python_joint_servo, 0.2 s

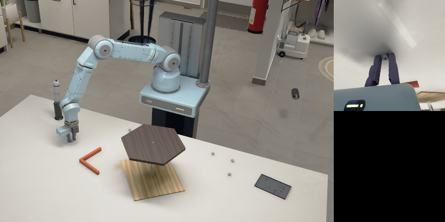R joints 38 65 5 88 -18 32 -96, 523 -323 14, 0 0 -100, -87 49 0, 18. Torso joints 585. Base. Camera 1853 623 1266, -79 -27 -56, -36 93 6
arm.servo_j([0.663, 1.127, 0.085, 1.543, -0.307, 0.555, -1.680])
arm.gripper.move(0.018)
torso.move(0.585)
base.move(0.000, 0.000, 0.000)

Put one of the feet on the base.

arm.gripper.move(0.014)
